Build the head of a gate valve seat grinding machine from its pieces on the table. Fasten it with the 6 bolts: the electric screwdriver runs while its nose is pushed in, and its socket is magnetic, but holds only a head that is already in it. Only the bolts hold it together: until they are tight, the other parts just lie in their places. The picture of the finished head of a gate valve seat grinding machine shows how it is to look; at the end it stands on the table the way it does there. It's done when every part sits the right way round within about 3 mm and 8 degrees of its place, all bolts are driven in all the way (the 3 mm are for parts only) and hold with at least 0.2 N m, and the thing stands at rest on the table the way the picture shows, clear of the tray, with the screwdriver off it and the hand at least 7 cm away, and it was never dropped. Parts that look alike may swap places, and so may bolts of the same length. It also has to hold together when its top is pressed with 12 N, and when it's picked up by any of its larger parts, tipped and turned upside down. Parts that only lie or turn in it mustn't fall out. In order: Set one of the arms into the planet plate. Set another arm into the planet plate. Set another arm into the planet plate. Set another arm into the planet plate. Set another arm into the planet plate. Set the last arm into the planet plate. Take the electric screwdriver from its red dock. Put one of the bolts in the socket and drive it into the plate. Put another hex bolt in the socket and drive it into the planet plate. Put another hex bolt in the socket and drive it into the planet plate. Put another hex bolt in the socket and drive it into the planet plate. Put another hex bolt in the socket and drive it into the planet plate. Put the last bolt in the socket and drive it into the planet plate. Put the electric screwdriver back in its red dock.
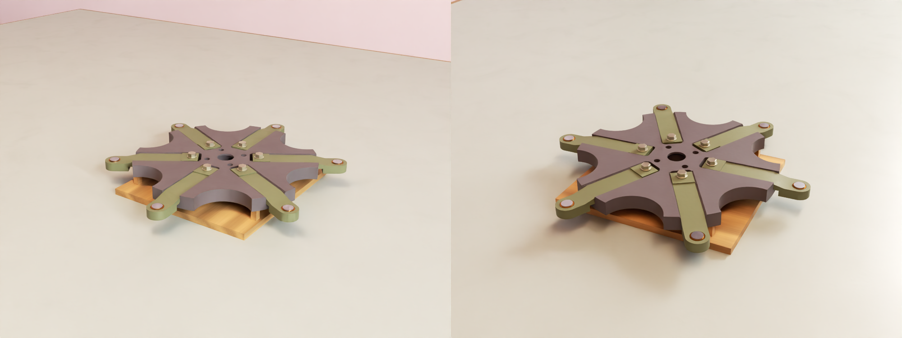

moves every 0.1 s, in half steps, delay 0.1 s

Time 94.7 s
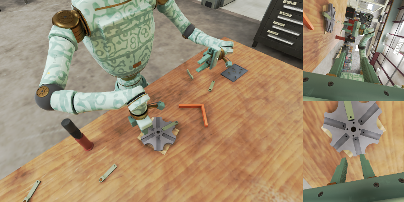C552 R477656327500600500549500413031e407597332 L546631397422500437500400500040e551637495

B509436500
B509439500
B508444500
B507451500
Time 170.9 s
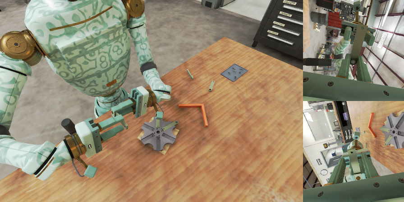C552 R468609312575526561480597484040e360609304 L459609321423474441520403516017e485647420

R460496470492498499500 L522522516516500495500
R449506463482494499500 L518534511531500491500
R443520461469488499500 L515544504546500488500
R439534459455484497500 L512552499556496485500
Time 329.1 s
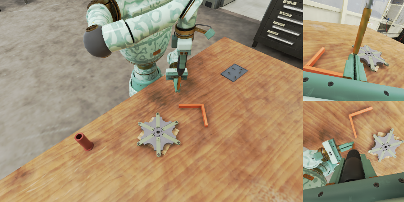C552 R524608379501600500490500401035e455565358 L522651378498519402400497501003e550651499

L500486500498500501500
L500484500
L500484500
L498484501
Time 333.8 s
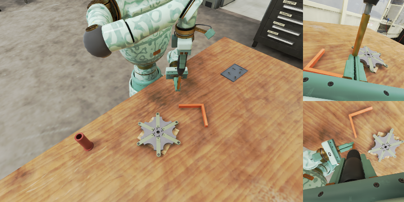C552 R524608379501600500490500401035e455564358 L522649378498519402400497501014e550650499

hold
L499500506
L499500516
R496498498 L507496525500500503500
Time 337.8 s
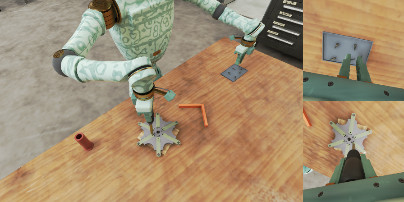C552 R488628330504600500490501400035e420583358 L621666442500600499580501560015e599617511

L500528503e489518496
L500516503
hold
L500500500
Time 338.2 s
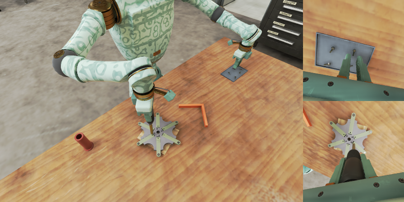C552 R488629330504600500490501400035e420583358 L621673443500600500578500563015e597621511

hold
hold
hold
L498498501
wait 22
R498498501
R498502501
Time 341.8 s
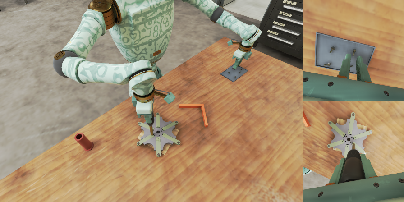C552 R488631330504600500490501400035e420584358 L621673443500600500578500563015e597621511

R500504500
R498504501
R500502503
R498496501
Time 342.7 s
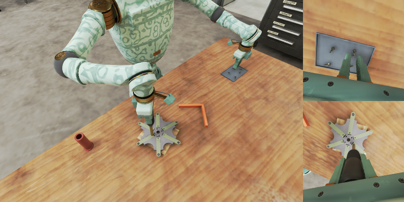C552 R488632330504600500490501400035e420585358 L621673443500600500578500563015e597621511

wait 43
R500500503 L500502500
R500502503 L500504500500498500500
R498506501 L500506500
R500510500 L500508500499496498500
R500510500 L500510500
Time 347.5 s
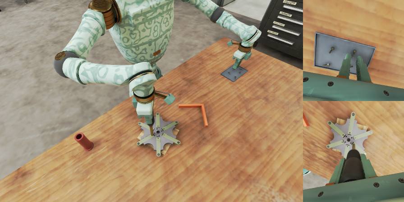C552 R488633330504600500490501400035e420585358 L621674443500600500577500564015e596621510

R498510501 L500510500499498498500
L500508500
L499506498500498500500
R500508500 L499508498
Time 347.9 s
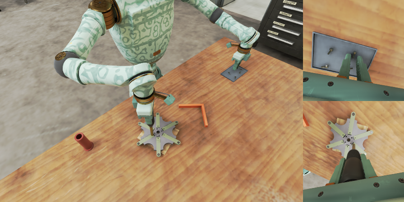C552 R488633330504600500490501400035e420585358 L621677443501600499576500565015e596622511

L502508499
L500506500
L500504500
R498508501
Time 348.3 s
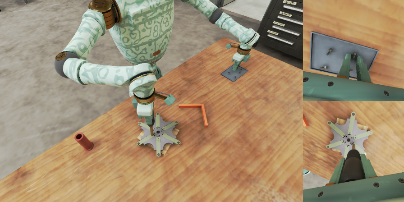C552 R489634330504600500490501400035e420585358 L621678443501600500576500565015e595623510

hold
hold
L500500500500500500493
R500508500
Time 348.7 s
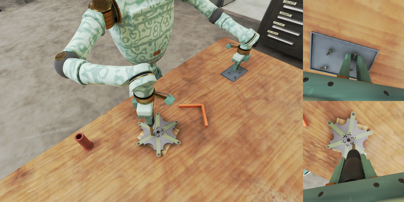C552 R488634330504600500490500400035e420585358 L621678443500600500576500565014e595623510

L500500500500500500494
hold
hold
R498508501
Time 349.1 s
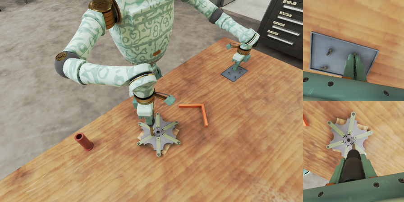C552 R489634330504600500490501400035e420585358 L621678443500600500576500565003e595623510

hold
hold
R500508500
hold
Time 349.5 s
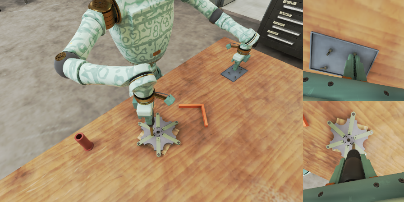C552 R488634330504600500490500400035e420586358 L621678443500600500576500565003e595623510

hold
hold
R498508501
hold
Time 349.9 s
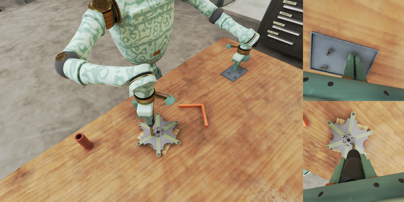C552 R489634330504600500490500400035e420586358 L621678443500600500576500565003e595623510

R500508500
hold
hold
hold
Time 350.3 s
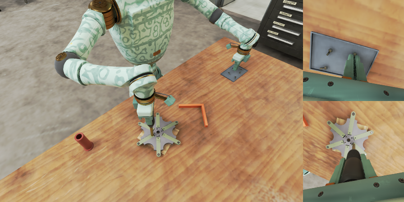C552 R489634330504600500490501400035e420586358 L621678443500600500576500565003e595623510

R498508501
hold
hold
R500508500
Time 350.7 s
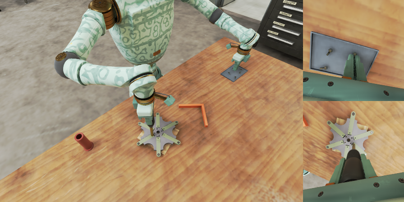C552 R488635330504600500490500400035e420586358 L621678443500600500576500565003e595623510

hold
hold
R497508500
hold
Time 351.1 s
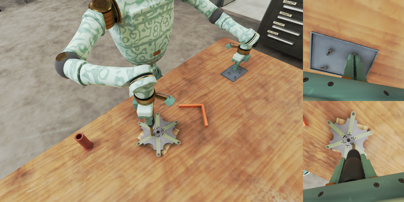C552 R488635330504600500491500400035e420586358 L621678443500600500576500565003e595623510

hold
hold
hold
hold
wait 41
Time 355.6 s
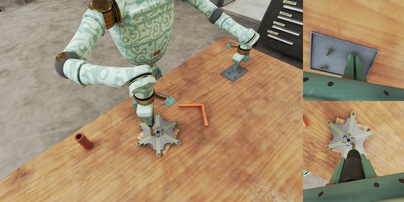C552 R488635330504600500490501400035e420586358 L621678443500600500576500565003e595623510

hold
hold
hold
hold
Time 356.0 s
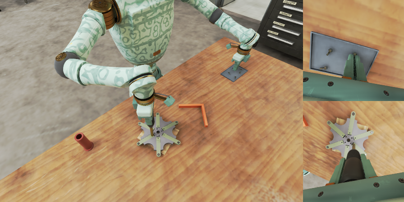C552 R488635330504600500490501400035e420586358 L621678443500600500576500565003e595623510

hold
R500502500 L500492500
R500496500 L499480498
R498492501 L492466493498496501500
R500490503 L483456488494490505500
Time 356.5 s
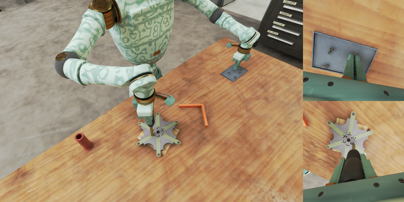C552 R489634330504600500490501400035e420586358 L621676442500600499575500566003e596622510

R504478505 L466452475486478508500
R511462512 L448454464481466515500
R525454523 L434462452476458521500
R539454535 L422472441472452526500e485520504
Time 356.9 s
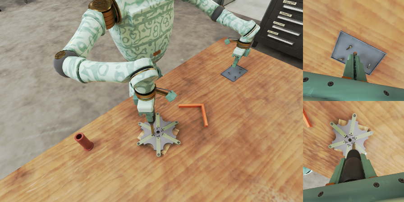C552 R490630331504600500490501400035e421584358 L614667437496599490564510576003e597620512

R556456550 L417476437473450531500
R567456562 L417476437473450533500
R575456569 L417476437474452535500
R575458569 L416478438476452538500e464542492
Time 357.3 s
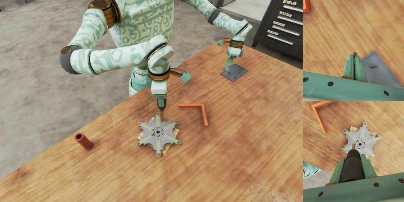C552 R503620343504600500490500400035e429579356 L595660422482591464522540589003e594624512

R575458569 L416478438477454543500
R575458569 L416480438478456544500
R572460568 L417482440481460547500
R567464565 L417484440482462549500e435552481
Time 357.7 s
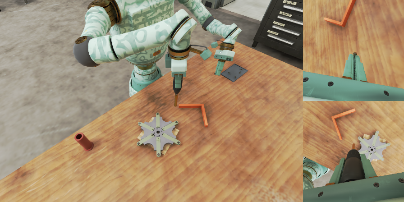C552 R519611358503600500490500400035e445571356 L577656408471576442477553582003e586633509

R555474553 L416486438483464550500
R542486539 L416486438483466553500
R525496523 L417488440485470556500
R511504512 L420490440486472558500
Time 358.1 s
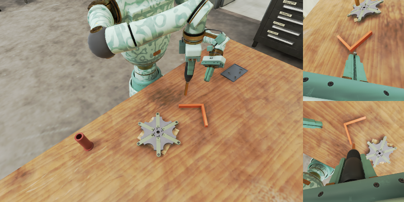C552 R531607369503600500490501400035e457566358 L559653394462555425438545564003e571644504

R502504503 L418492442486476558500e403536471
L418494442488480557500
L426498446490484553500
L437500450491488544500
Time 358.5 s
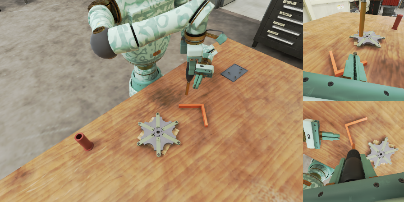C552 R531608369504600500490501400035e459566359 L542651381457530415414517549003e552651498

L450502457493492530500
L466506465498496517500
L480506477499498508500
L490502487
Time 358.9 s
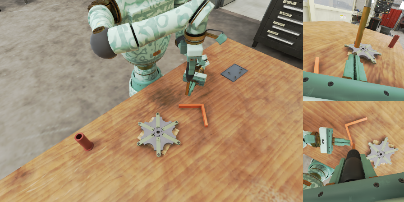C552 R531608369504600500490501400035e459566359 L533652372457518412410500544003e541652492

L496500495
hold
L498500501
hold
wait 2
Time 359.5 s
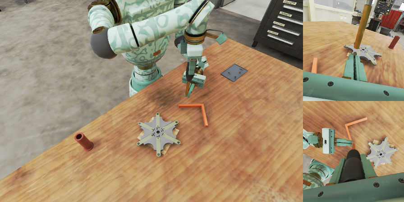C552 R531608369504600500490501400035e459566359 L532652371457517411410500544003e540651490

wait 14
L499498498
L495496494
L493496490
L492496489
L494496492
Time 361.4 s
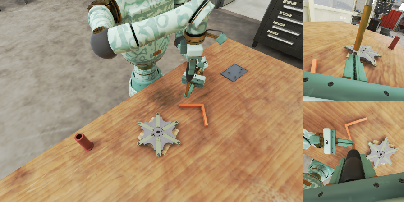C552 R531608369504600500490501400035e459566359 L531652369457517411410500544003e539651489

L499494498
L500492503
L500490503
L498488501
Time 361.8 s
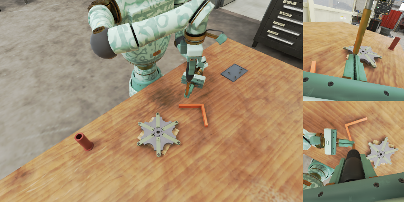C552 R531608369504600500490501400035e459566359 L531651369457517411410500544003e539651488

L500486500
L500484500
L500482500
L498484501
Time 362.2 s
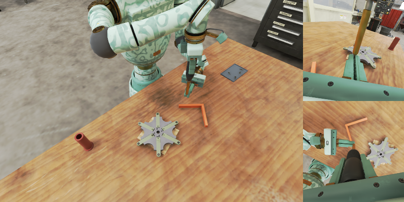C552 R531607369504600500490501400035e459566359 L531649369457518412410500544003e540651488

L498486501
hold
hold
L498496501
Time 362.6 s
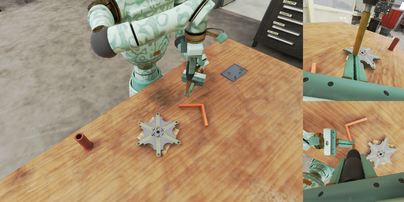C552 R531607369504600500490501400035e459566359 L531648369457518412410500544003e540651487

L500504503
L501504502
hold
hold
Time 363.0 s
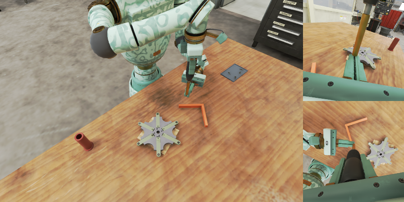C552 R531608369504600500490501400035e459566359 L531649369457517412410500544002e540651488

L498498501
hold
hold
hold
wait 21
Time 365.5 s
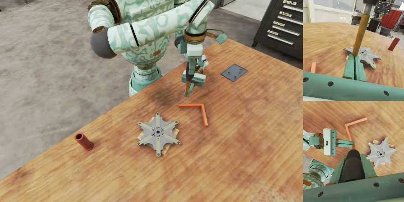C552 R531608369504600500490501400035e459566359 L531649369457517411410500544002e540651488

hold
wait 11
L498498501500500500515
L498500501500500500513
hold
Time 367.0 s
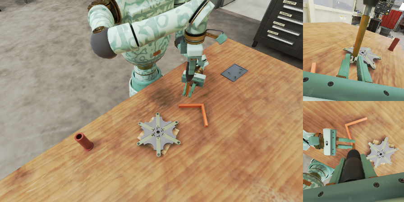C552 R531608369504600500490501400035e459566359 L531648369457517411410500544017e540651488

hold
L502500506
L506500515e498502511
R498496497 L515498526499502496500
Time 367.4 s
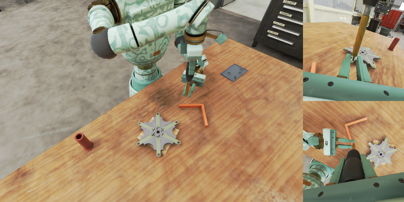C552 R531608369504600500490501400035e459567359 L531649369457517411410500544015e540651488

R490498490 L525498539499504486500
R477502477 L537498545502506473500
R463506458e463520491 L547500549504510459500
R451510442 L556502548505514446500
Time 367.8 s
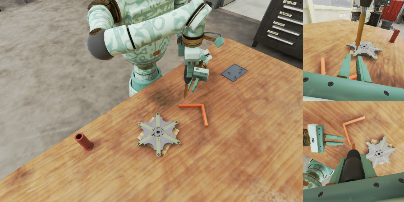C552 R528609365504600500490501400035e456567358 L538649378457525413413513547015e544652494

R441516432 L561502547504520439500e579486521
R437518427 L563504547504524436500
R435520424 L564506544507528437500
R433520425 L564506544507532437500
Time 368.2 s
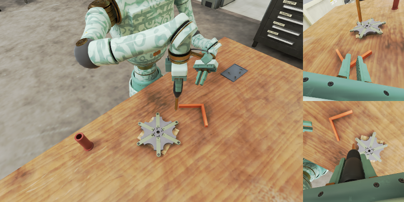C552 R516613350504600500490501400035e445573356 L551650388461546421434546560015e560648500

R433522428 L563508547508534438500
R437524430498500501500 L566510548511538442500
R443528435 L566512548512542443500e563456507
R453528448 L566512548512544446500
